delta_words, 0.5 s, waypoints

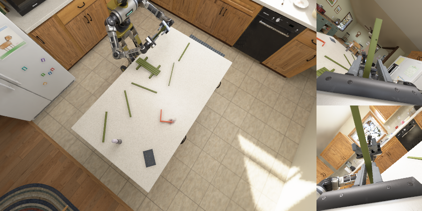R 24 1082 1092, 65 -14 74, 69 51 -51, 17. L 61 1029 1090, -47 -23 -85, -69 -50 52, 44. Base. Camera 1364, 3 95 30, 100 -4 0

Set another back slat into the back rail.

R right 0 tipaway 0 close 17 L right 23 up 1 away 30 tipaway 0 B500500500
